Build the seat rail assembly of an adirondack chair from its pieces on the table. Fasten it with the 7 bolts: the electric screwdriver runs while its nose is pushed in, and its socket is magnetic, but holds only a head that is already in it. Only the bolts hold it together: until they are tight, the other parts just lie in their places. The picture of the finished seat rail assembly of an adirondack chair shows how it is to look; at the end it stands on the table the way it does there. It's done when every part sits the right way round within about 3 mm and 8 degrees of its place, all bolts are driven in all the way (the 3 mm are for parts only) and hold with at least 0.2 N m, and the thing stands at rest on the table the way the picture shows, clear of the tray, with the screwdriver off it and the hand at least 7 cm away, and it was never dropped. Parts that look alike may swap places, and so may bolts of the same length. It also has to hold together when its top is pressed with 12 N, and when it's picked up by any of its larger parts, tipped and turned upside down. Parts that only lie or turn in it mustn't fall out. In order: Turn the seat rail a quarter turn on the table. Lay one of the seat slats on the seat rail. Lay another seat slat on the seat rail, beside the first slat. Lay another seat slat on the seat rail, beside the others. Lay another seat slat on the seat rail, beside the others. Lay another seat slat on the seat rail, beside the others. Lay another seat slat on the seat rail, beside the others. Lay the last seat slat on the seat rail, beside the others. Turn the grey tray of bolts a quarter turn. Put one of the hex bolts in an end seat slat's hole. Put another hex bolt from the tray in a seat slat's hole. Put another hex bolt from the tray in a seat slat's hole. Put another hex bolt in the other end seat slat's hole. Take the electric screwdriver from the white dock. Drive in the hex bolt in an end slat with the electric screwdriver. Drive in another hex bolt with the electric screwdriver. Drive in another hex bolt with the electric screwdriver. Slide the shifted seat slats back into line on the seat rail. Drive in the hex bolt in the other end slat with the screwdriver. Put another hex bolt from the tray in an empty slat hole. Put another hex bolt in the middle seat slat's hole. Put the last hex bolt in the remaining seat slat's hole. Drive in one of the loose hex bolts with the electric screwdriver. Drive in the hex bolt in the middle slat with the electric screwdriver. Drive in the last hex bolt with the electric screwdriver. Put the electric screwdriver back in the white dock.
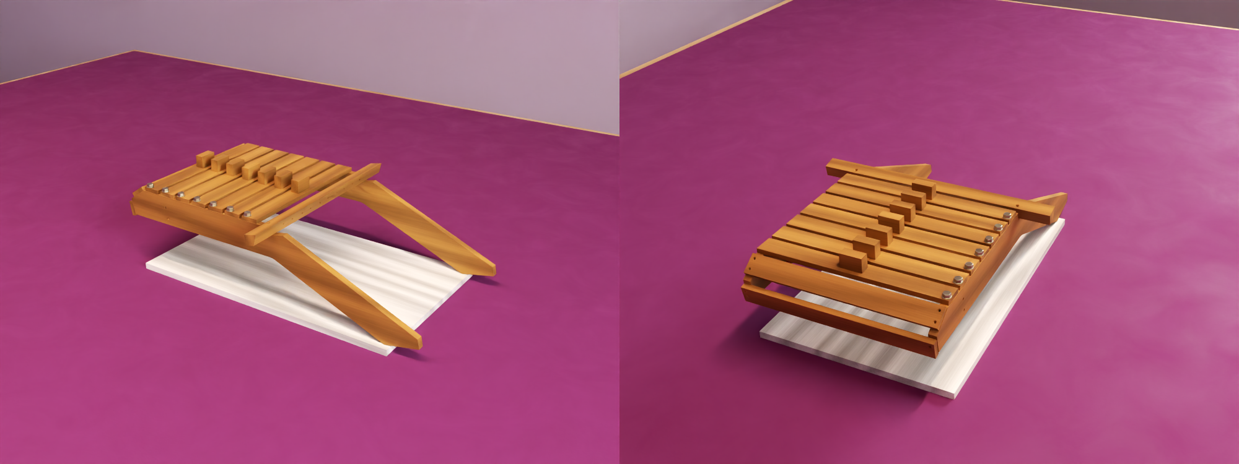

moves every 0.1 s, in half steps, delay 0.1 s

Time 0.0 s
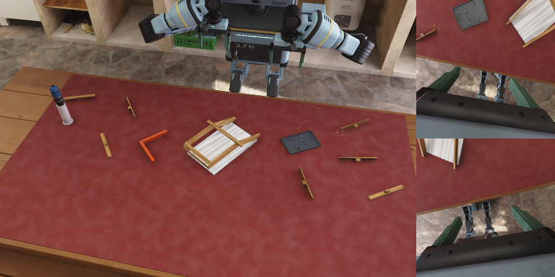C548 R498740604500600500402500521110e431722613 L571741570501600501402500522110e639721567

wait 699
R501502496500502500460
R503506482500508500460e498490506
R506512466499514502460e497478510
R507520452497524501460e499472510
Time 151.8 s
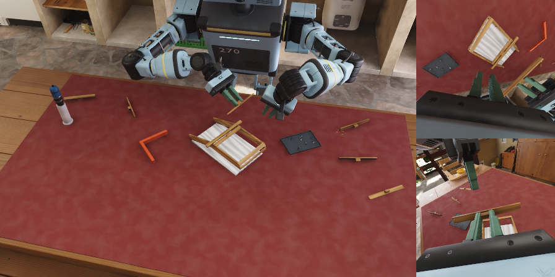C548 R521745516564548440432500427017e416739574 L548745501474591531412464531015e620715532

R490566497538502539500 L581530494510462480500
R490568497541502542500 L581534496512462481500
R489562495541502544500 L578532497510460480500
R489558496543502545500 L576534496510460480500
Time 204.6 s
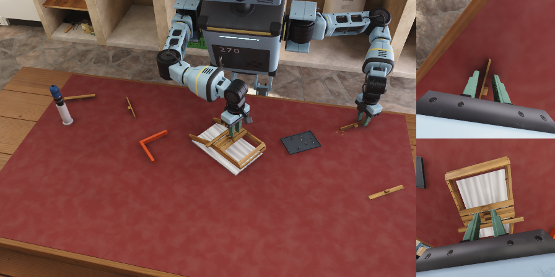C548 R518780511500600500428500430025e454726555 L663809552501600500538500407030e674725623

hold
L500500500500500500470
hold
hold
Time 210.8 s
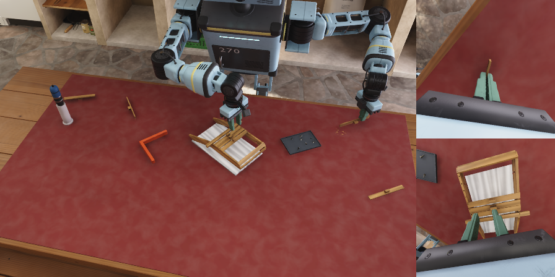C548 R519774518510599503429509430030e447726556 L660802552500600502534502406002e674724624

R510446564512496460500 L416470493512530514500
R510460568515496459500 L414480492514534515500
R513452567511496457500 L414480492511534518500
R511456566512496460500 L416484495512536521500
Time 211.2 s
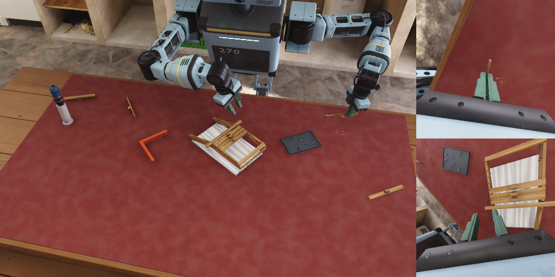C548 R520764532538592512438535430030e434731562 L644795551492599511513512402002e675724616

R511458564510498468500 L420484496512536523500
R513464559508498475500e470516522 L420482496512536523500
R516480545505498483500 L421480499509538524500e495508442
R519504527 L421480499509538526500
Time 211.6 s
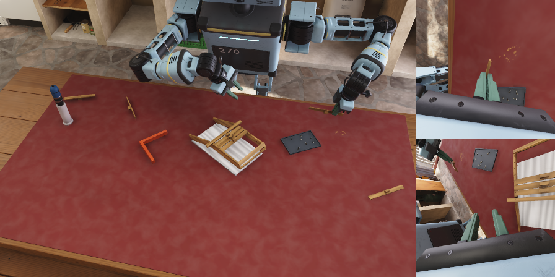C548 R523755546558579518450553432030e425737567 L626791550481595523484520403002e675724603

R515514513 L421484499508538530500
L421484497507536531500
R503502499 L421486499505536531500
L423484499505536531500
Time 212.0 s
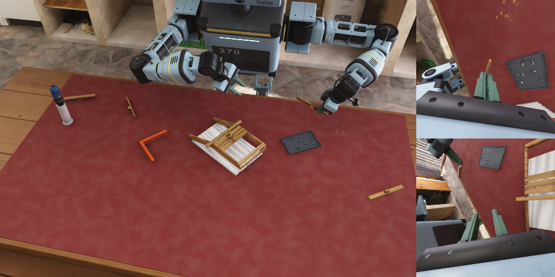C548 R526756550561577519452555432030e425739567 L609787550470588536453519414002e673726590

L427486500504534533500e480496442
L427488500501532536500
L427488498501532536500
L427486498501532536500e473504444
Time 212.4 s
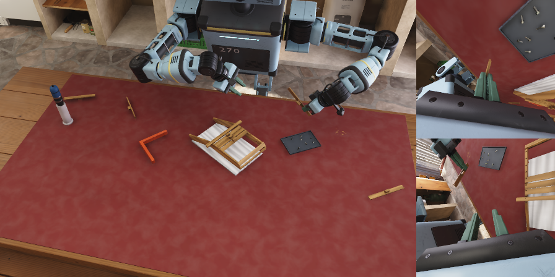C548 R526756550561577519452555432030e425738568 L592784550460579547429506429002e669726578

L426482496499530537500
L426482496498528539500
L426484496498526539500e466510448
L425482493496524541500
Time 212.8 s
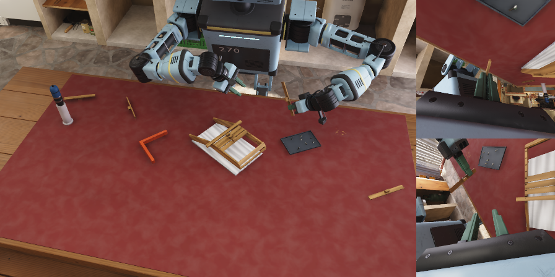C548 R526756550561577519452555432030e425738568 L577781550452566557416484448002e662727565

L423480493496522539500
L422480495496522539500
L420482496494520540500e456518453
L420484496494516538500
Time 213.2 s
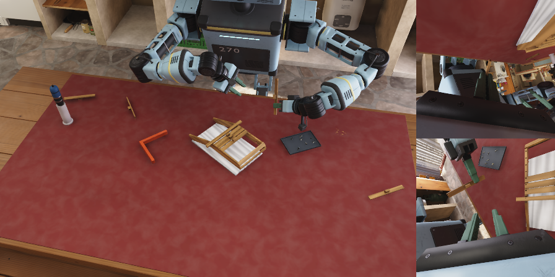C548 R526756550561577519452555432030e425738568 L560777548445552565417458463002e653731554

L420482496495514536500
L421480499495514536500
L425480500495510530500e450522466
L432482498495508524500
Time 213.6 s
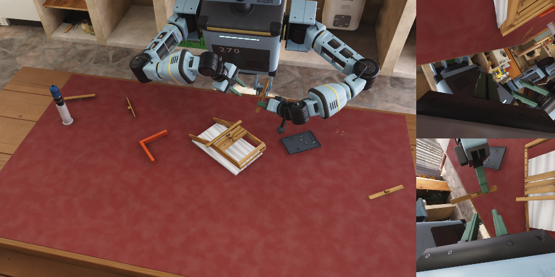C548 R526756550561577519452555432030e425739568 L543773548440538570429435474002e642737545

L445486495497506518500
L458492495498502514500
L472496496500500508500
L488498498
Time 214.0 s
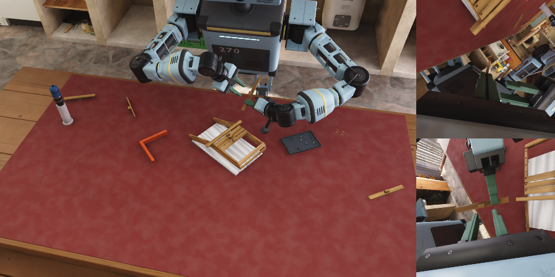C548 R526756550561577519452555432030e425739568 L530770547438531572438425479002e633740540

hold
L500500500
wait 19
R502502501
R512510502502500501500
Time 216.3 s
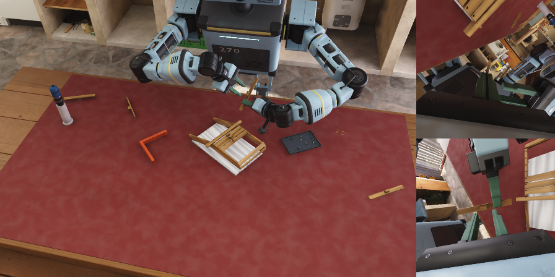C548 R526756550561577519452555432030e425739568 L528769547437531572439424479002e632741539

R522516505506500502500
R525520506
R521520507
R515516507
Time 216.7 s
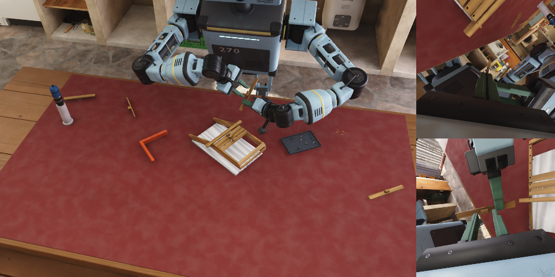C548 R530759550560577521451557434030e428740566 L528769547437531572439424479002e632741539

R511512505
R509510505
R508510502
R504506501
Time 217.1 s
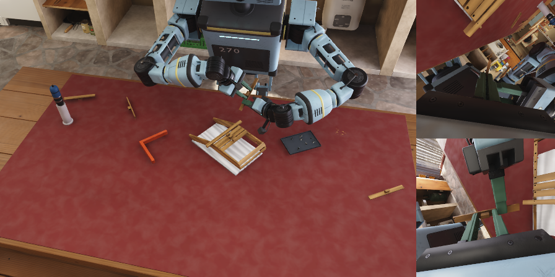C548 R533762552560577521451557434030e430742566 L528769547437531572439424479002e632741539

hold
R500500500500502500480
hold
hold
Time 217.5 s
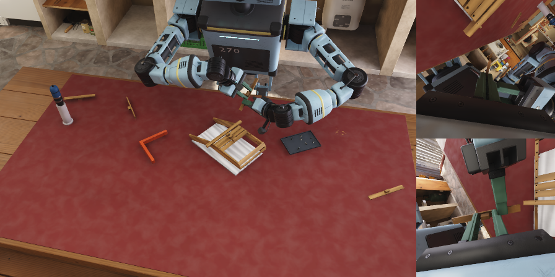C548 R533763552561577521451557434021e430742566 L528769547437531572439424479002e632741539

hold
hold
hold
hold
hold
hold
hold
R500500500500500500500
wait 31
L500500500499500502527
hold
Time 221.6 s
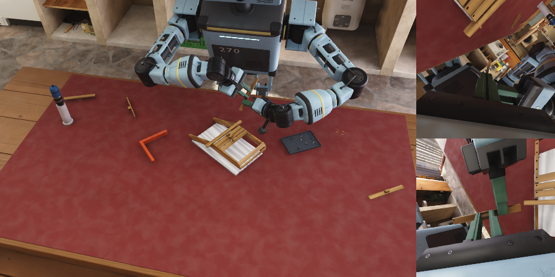C548 R533763552561577521451557434017e430742566 L528769547437531572439424479005e632741539

L500500500500500500500
hold
hold
L509496492
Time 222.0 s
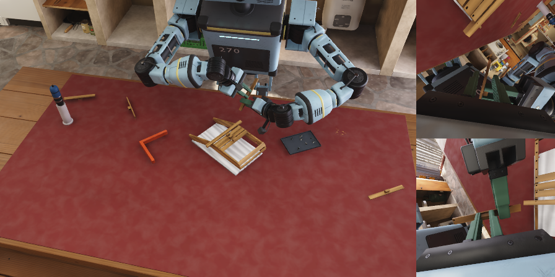C548 R533763552561577521451557434017e430742566 L528769547437530572439423479029e632741539

L519492481
R500500500 L534488471e515484505
L552488468
L575490467
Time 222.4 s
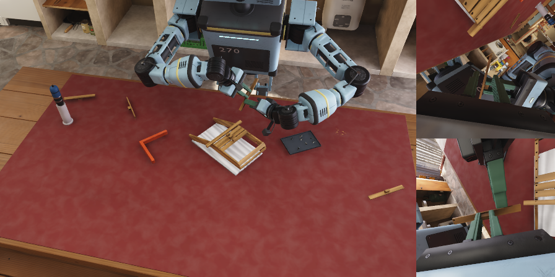C548 R533763552561577521451557434017e430742566 L534768542437530572439423479029e634739540

L595494471
R495492496 L606502476e553486537
R488484492 L608508483
R480488475498500506500 L604510488
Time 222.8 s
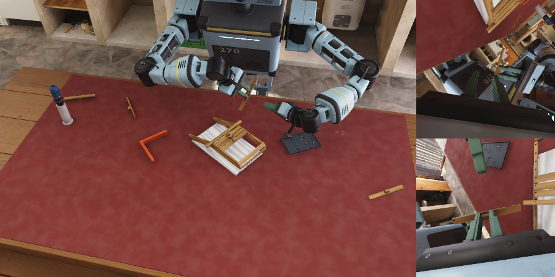C548 R532762551561577521451557434017e430742566 L554767536437530571440423479029e644737547

R479500454496500513500 L602510490
R480514435495500524500 L591510490
R480526423491502531500e535458475 L580510491e524490524
R483530419487504536500 L563508494
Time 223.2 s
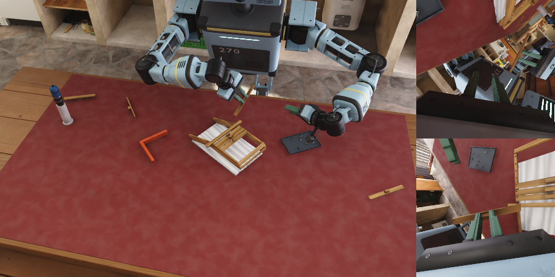C548 R528763540551584519445548432017e432738564 L575769534437530571440423479029e654736555

R484528422486504540500 L545504497
R484528424488502540500 L525504499
R482530423486502540500
R481536425486504538500
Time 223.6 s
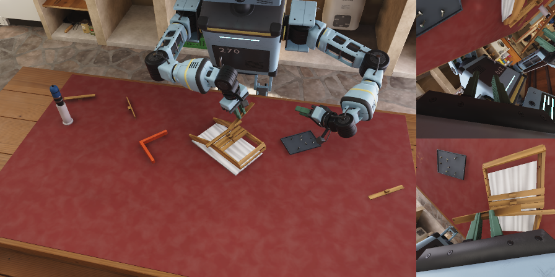C548 R524769523525596510433525430017e443729558 L584770533437530571440423479029e657734559

R485538428487504534500
R487542440489502528500
R491544453492500519500
R496542472495500509500
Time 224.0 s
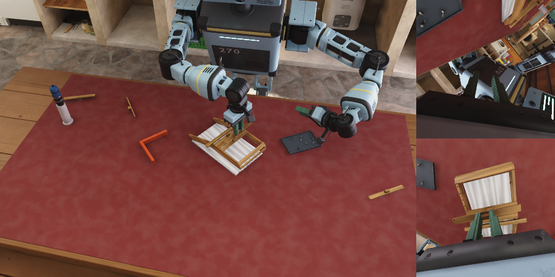C548 R521778509503600502428503430017e456725555 L583770533437530571440423479029e656734559

R499538489497500503500
R500526500
hold
hold
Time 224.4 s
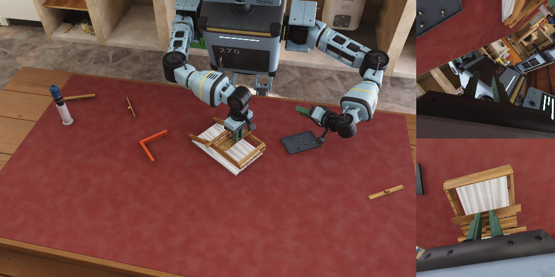C548 R521784507500600500428500430017e460728554 L583770533437530571440423479029e656734558

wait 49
R500504500
R502514501
R502518501498500499500
R502512501
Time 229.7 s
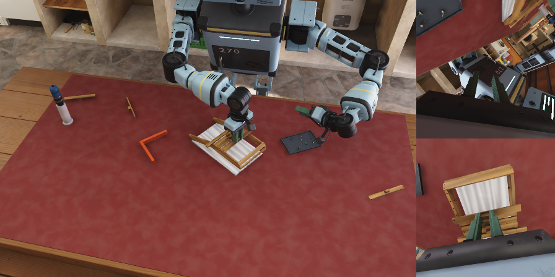C548 R521786507500600500428500430017e460729554 L583770533437530571440423479029e656734558

hold
hold
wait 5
R500502500
R499506502
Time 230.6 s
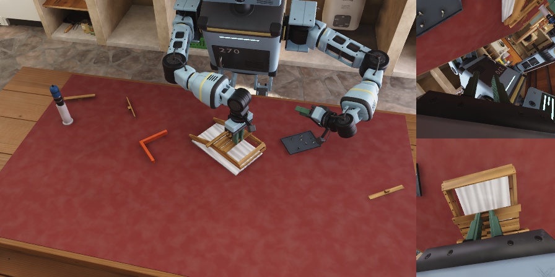C548 R521787507500600499428500430017e459730554 L583770533437530571440423479029e656734558

R501512503
R502512501
R500510500
hold
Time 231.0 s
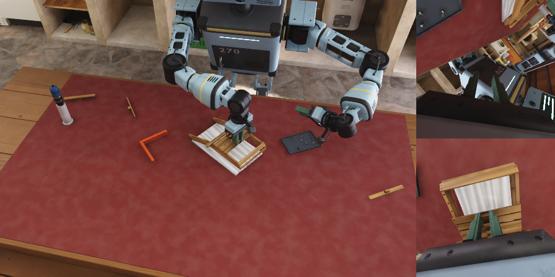C548 R521789507500600499428500430017e460731555 L583770533437530571440423479029e656734558

hold
hold
R500500500500502500515
R500500500500502500508
hold
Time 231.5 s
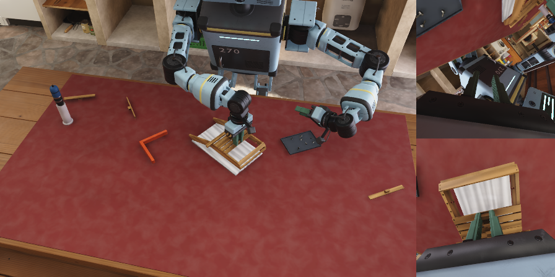C548 R521790508500600499428500431024e459731555 L583770533437530571440423479029e656734558

hold
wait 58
R500498500
R500488500
R499474502
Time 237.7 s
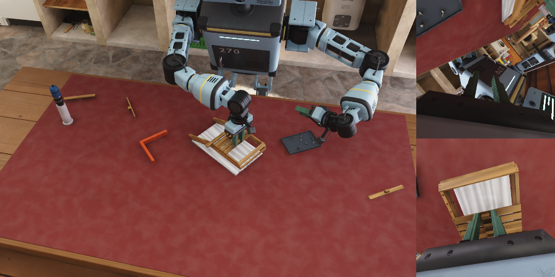C548 R521790508500600499428500431025e459731555 L583770533437530571440423479029e656734558

R486460512500506500500
R470452524502516501500
R450454533500528500500
R437466541500536500505
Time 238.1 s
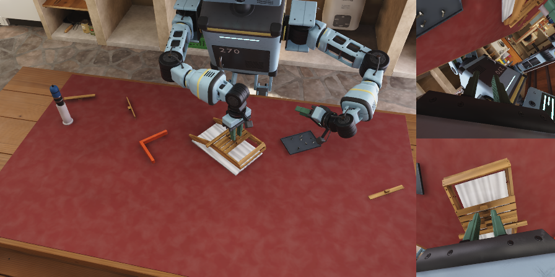C548 R518782510500600500424500435025e455727555 L583770533437530571440423479029e657734558

R429476545502540501500
R429482545503542499500
R432488544503544499500
R434494543502548501500e431492533
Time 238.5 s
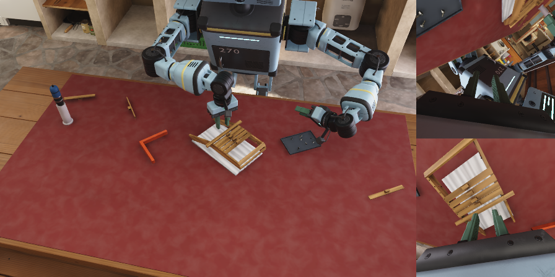C548 R503776519500600499409500459030e437724560 L583770533437530571440423479029e656734559

R436496543502548501500
R436496545500548500500
R436498545502550501500
R436494543502552501500
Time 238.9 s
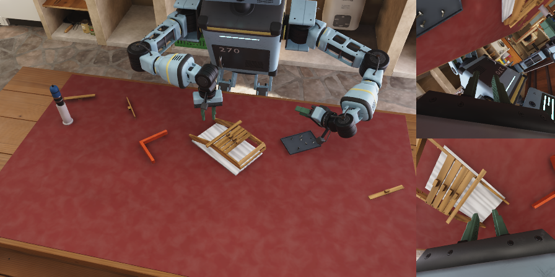C548 R489774529500600499400500494030e423723568 L583770533437530571440423479029e656734558

R438496539502552501500
R439498535500552500500
R441500534500552500500
R443498535500552500500
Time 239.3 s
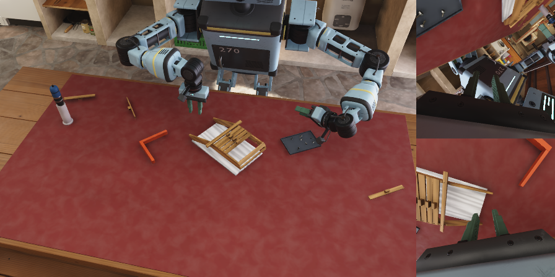C548 R476774538500600499406500533030e410723578 L583770533437530571440423479029e656734558

R442500539502552501500e454494555
R441502540502554501500
R441502540500554500500
R441502540500552500500
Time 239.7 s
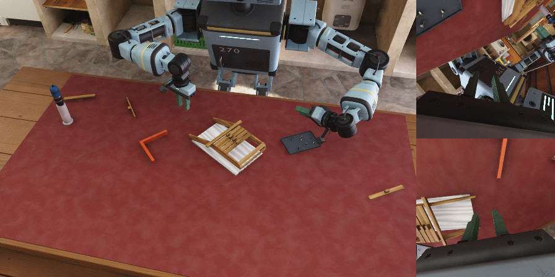C548 R463774546500600500426500567030e400723590 L583770533437530571440423479029e656734558

R444500539500552500500
R446500540502554501500
R444502539502554501500
R444504539500554500500
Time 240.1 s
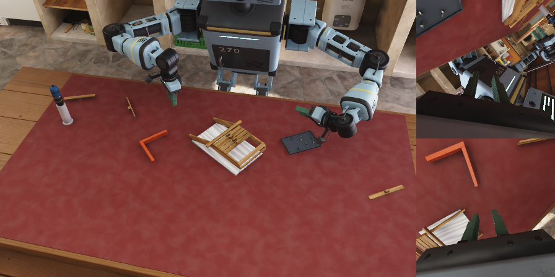C548 R451774555500600500458500591030e392724604 L583770533437530571440423479029e656734558

R444504539500552500500
R441502540500552500500
R439498540500552500500
R439498540500552500500
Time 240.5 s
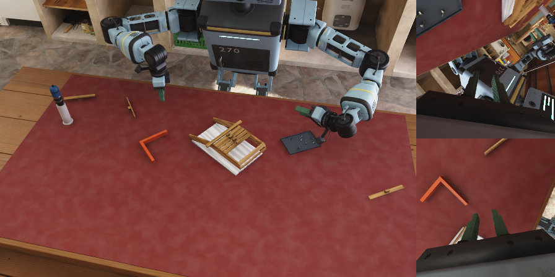C548 R439775563500600499497500600030e387724620 L583770533437530571440423479029e656734558

R441502536502552501500
R441508534502550501500
R441512534500550500500
R440514538500550500500
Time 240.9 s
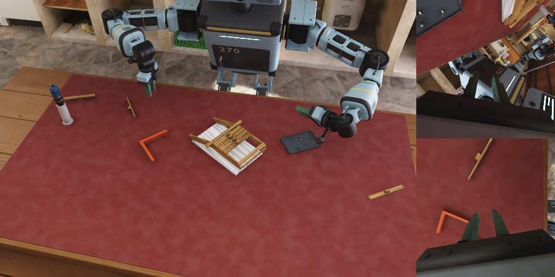C548 R426775571500600500536500593030e385724637 L583770533437530571440423479029e656734558

R437518541500548500500
R434522544500546500500e510502574
R434528544500546500500
R436532543500544500500
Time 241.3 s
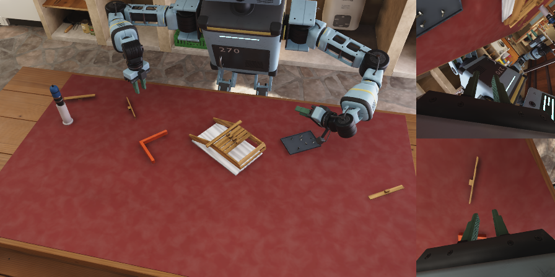C548 R412779580500600500567500575030e387723653 L583770533437530571440423479029e656734558

R436536539500542500500e514500555
R436540537500538500500
R448542532500530500500
R462544528501524503500
